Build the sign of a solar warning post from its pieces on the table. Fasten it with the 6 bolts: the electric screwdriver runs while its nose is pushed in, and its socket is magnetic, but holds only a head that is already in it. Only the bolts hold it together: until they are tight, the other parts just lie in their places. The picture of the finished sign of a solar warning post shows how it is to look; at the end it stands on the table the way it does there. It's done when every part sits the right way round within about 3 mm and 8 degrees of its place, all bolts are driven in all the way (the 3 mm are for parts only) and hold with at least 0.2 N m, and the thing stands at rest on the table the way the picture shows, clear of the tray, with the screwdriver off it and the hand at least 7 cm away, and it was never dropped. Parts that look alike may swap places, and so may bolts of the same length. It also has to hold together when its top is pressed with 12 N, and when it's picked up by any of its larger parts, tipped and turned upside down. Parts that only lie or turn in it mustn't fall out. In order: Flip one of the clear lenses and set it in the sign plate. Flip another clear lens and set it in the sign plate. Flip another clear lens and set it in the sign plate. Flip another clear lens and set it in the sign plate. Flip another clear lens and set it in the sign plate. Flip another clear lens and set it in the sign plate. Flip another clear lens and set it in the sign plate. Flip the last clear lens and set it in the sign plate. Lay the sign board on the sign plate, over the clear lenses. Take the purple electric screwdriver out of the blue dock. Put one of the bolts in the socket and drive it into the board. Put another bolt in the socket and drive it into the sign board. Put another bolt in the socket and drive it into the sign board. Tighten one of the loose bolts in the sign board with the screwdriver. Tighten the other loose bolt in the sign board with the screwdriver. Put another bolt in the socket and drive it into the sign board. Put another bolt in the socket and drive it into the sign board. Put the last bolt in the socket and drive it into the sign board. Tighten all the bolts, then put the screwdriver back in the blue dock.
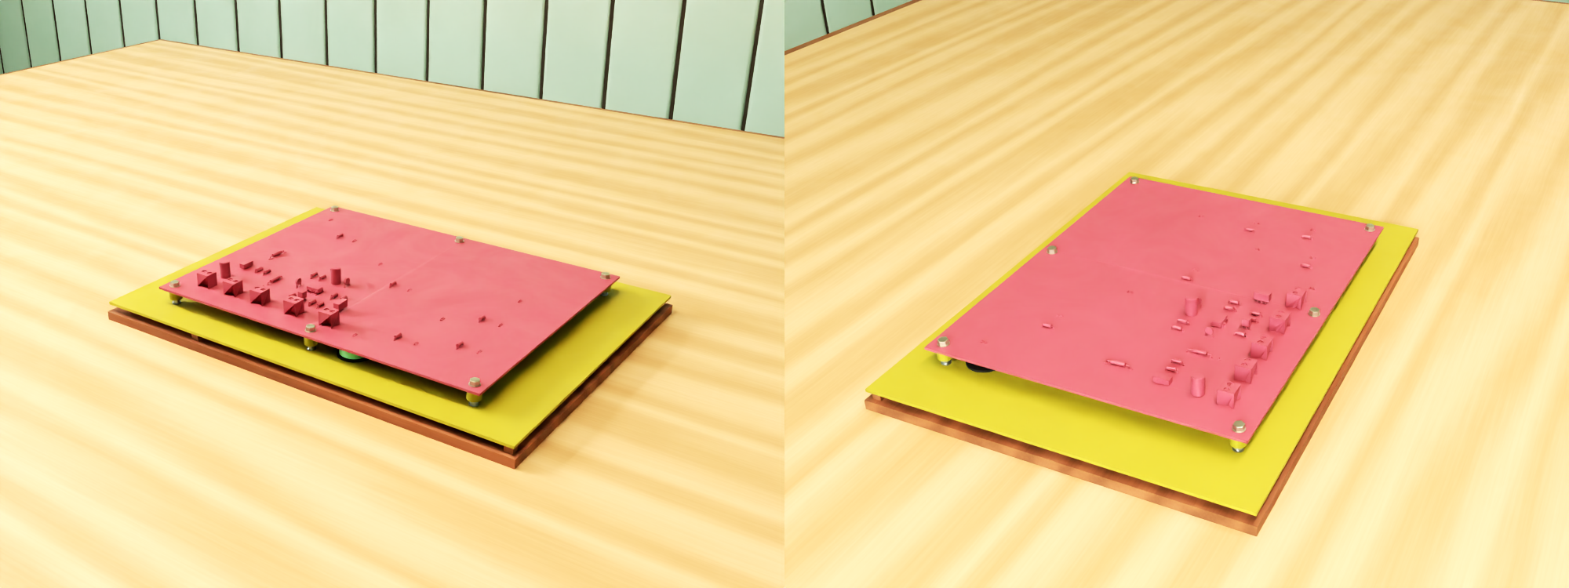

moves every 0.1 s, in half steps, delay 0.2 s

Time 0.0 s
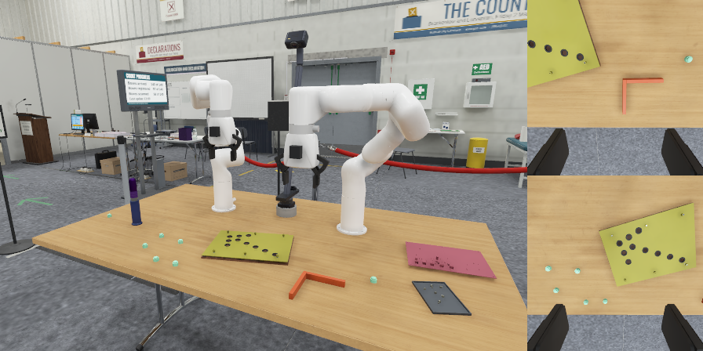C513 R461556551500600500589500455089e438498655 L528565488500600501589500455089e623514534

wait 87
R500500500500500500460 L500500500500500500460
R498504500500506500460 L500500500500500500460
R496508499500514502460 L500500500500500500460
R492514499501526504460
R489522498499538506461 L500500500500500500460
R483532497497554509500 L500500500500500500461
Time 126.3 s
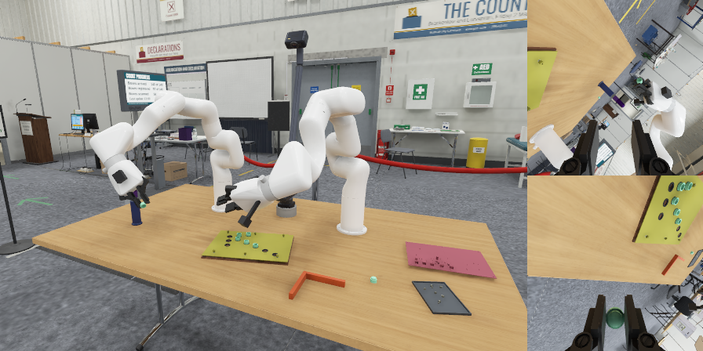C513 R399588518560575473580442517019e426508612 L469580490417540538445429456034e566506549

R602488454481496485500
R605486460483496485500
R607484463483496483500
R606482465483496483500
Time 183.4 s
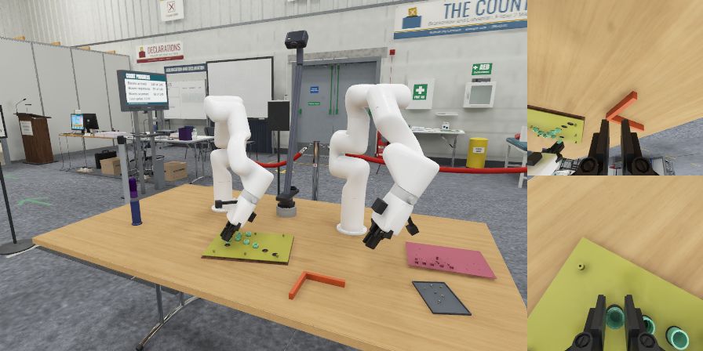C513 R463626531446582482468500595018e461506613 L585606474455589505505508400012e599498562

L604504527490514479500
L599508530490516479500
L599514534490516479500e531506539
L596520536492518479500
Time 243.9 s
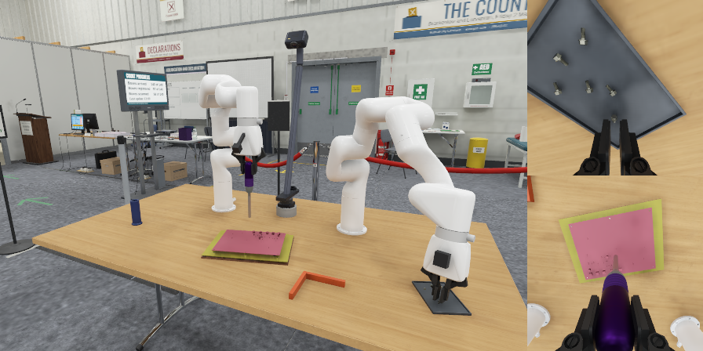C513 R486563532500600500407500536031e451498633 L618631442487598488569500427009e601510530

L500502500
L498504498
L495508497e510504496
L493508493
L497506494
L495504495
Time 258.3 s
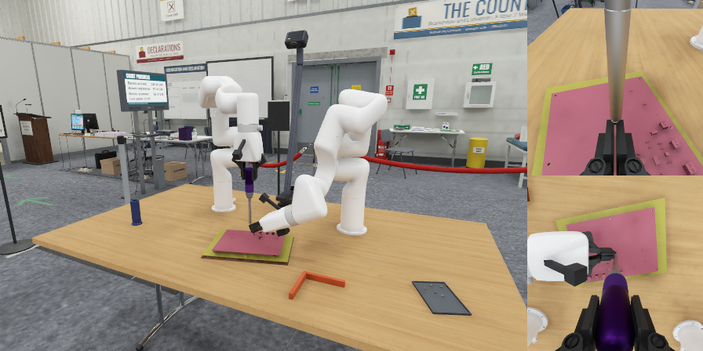C513 R487568532500600500407500536031e451498633 L490617530419543540544500590002e583504543

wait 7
R500500500
R500502500
R500504500
hold
R500502500
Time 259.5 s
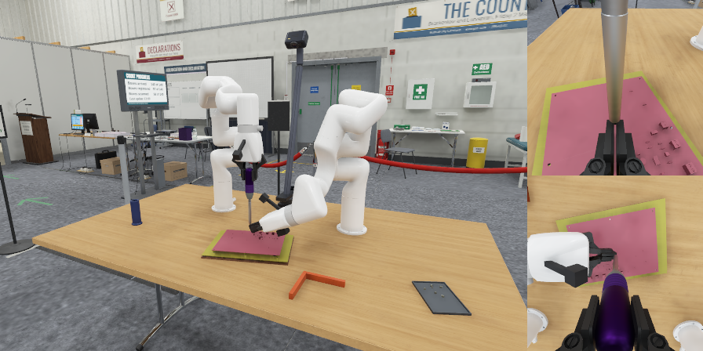C513 R487569531500600500407500536031e451498633 L490617530419543540544500590002e583504543

hold
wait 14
R500500500500492500500
R500498500500476500500
R500498500500464500500
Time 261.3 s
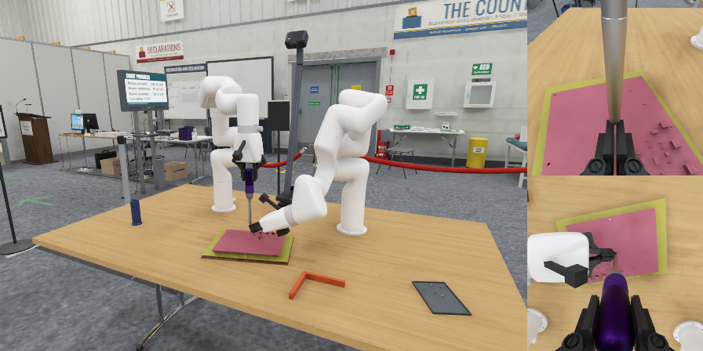C513 R487569532500600500405500532031e451498632 L490617530419543540544500590002e583504543

R500498500500460500500
R500500500500462500500
R500500500500462500500
R500498500500462500500
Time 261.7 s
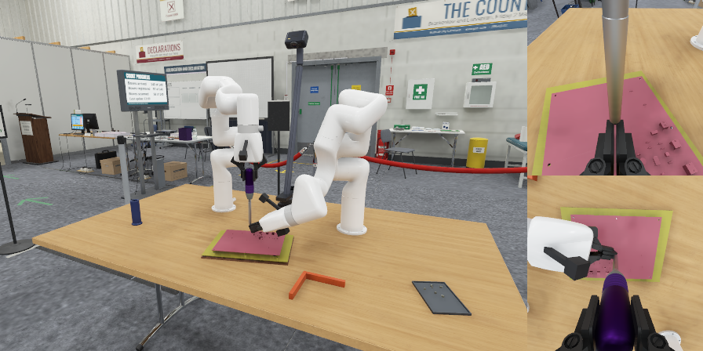C513 R487569532500600500400500509031e451498632 L490617530419543540544500590002e583504543

R498498500500460500500 L500500500
R498498500500462500500
R500500500500462500500
R502498500500462500500
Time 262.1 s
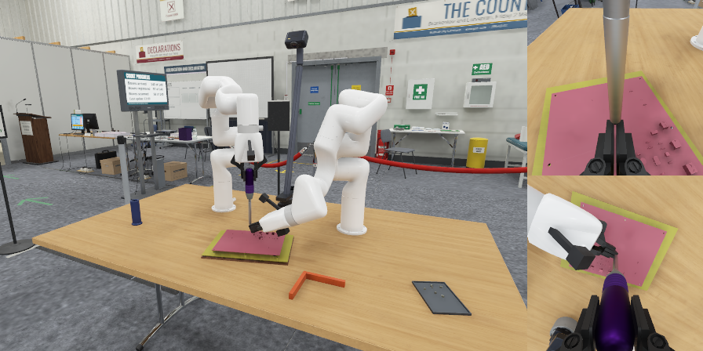C513 R486569532500600500403500478031e451498633 L490617530419543540544500590002e583504543

R500498500500462500500
R500498500500462498500
R500498500500460498500
R500500500500460500500
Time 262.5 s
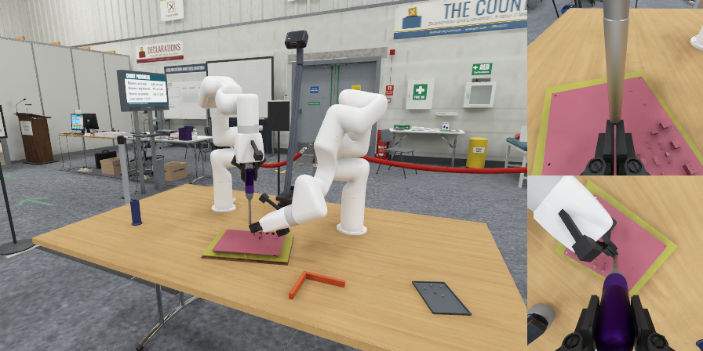C513 R486569532500600500411500455031e451498633 L490617530419543540544500590002e583504543

R500500500500462500500
R500500500500462500500
R500500500500462500500
R500500500500462500500
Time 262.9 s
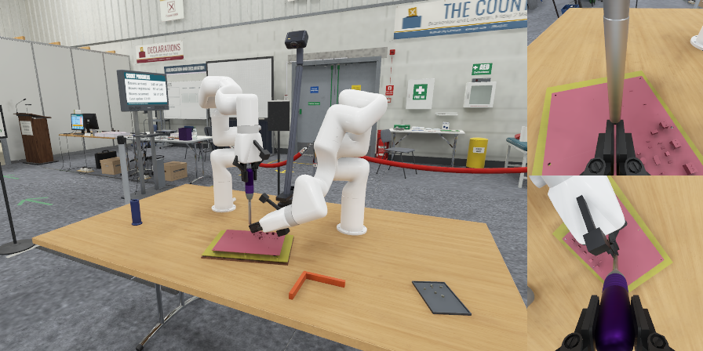C513 R486569532501600500427501432031e451498632 L490617530419543540544500590002e583504543

R500498500500462498500
R500500500500468500500
hold
hold
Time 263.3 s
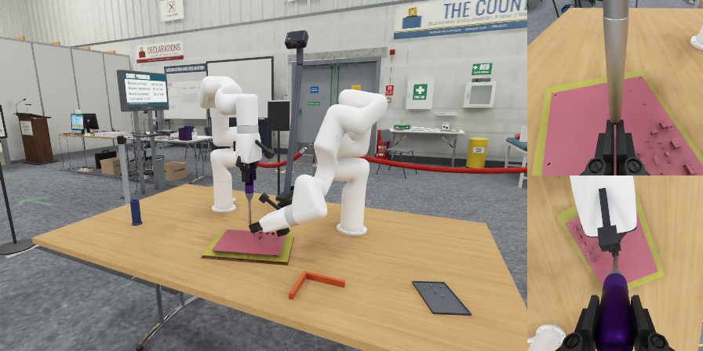C513 R486569532500600501447501415031e451498632 L490617530419543540544500590002e583504543

hold
hold
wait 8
R500498498500512498500
R500498498500528498500
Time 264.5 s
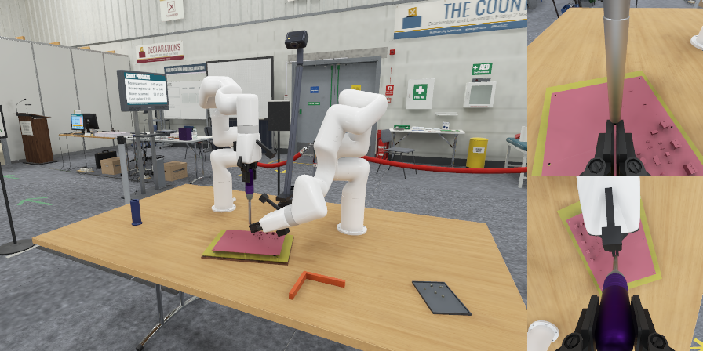C513 R487569532500600501448501414031e451498632 L490617530419543540544500590002e583504543

R502500498498538500500
R502500500498538500500
R500498500498538500500
R500498498500538498500
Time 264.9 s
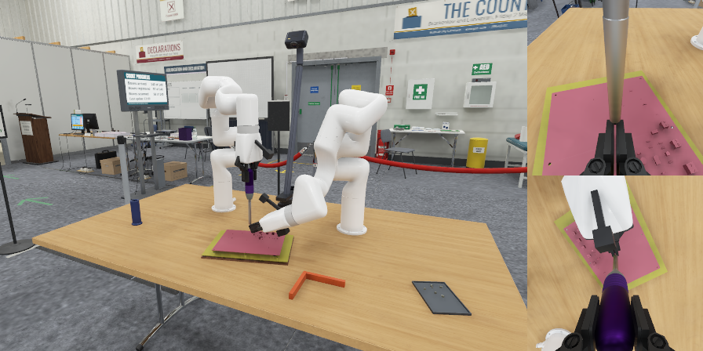C513 R487569532500600500430500428031e451498632 L490617530419543540544500590002e583504543

R500498498500540498500
R500498498498540500500
R500498500498538500500
R500498500498538500500
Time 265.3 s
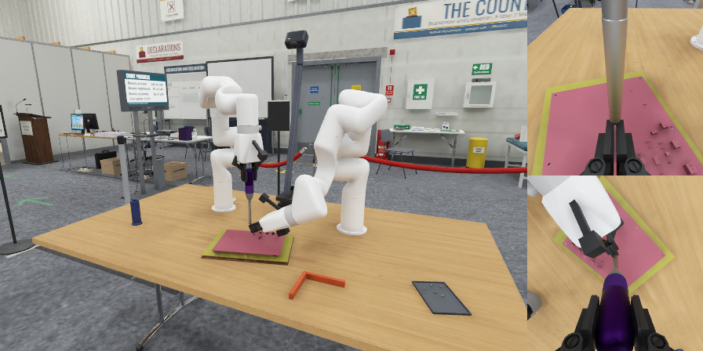C513 R487569531500600501413501451031e451498632 L490617530419543540544500590002e583504543

R500500500500538500500
R500500500498538500500
R500500498498538500500
R500498500498540500500
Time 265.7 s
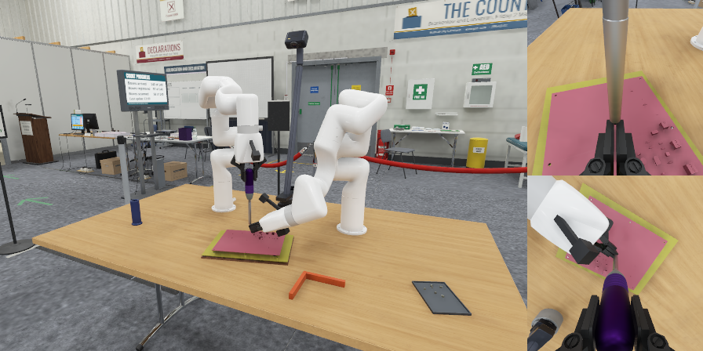C513 R487569531500600500403500476031e451498632 L490617530419543540544500590002e583504543

R500498498500540500500
R500500500498540500500
R500500500498538500500
R500500500498538500500
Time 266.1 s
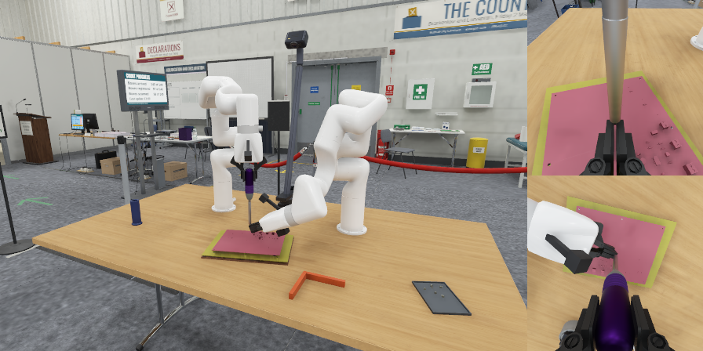C513 R487569531500600500400500504031e451498632 L490617530419543540544500590002e583504543

R500498498500540500500
R500498498500538500500
R500498500498526500500
hold
